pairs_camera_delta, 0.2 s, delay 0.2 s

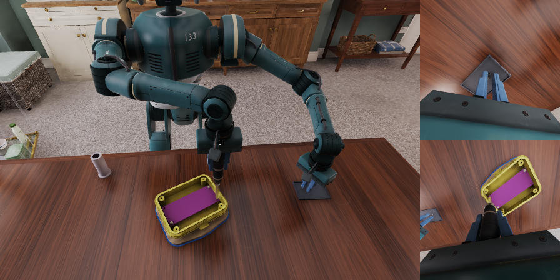R 23 71 627, 1 73 69, -100 6 -5, 30. L 345 164 792, 1 73 69, -54 -58 62, 12. Base. Camera 1462, 0 -73 -68

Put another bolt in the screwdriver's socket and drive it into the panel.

R: position x=+0 y=+6 z=+5 grip=-30 | L: position x=+0 y=+0 z=+0
